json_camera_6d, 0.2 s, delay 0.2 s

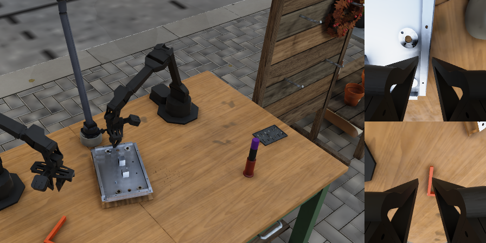R -462 245 1678, -7 77 63, 97 21 -14, 23. L -300 99 2035, -7 77 63, -30 -62 73, 23. Camera 2194, 7 -78 -63
{"right": {"position": [-0.462, 0.245, 1.678], "rotation": [0.235, -0.602, 0.763, 0.969, 0.205, -0.136], "gripper": 0.023}, "left": {"position": [-0.300, 0.099, 2.035], "rotation": [-0.952, 0.136, -0.276, -0.299, -0.620, 0.726], "gripper": 0.023}}

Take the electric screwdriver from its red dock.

{"right": {"position": [-0.462, 0.246, 1.678], "rotation": [0.234, -0.603, 0.763, 0.970, 0.204, -0.136], "gripper": 0.023}, "left": {"position": [-0.299, 0.084, 2.022], "rotation": [-0.951, 0.136, -0.276, -0.299, -0.618, 0.727], "gripper": 0.022}}
